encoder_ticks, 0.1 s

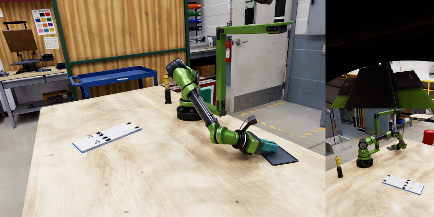R joints -45 67 36 87 29 63 30, -32 509 31, -89 29 -35, -31 -95 0, 13. Camera 621 1013 473, -38 -86 -33, -90 43 -8
1532,2807,2459,3039,2383,2767,2386,13

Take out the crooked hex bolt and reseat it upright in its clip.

1532,2818,2459,3032,2379,2773,2381,13
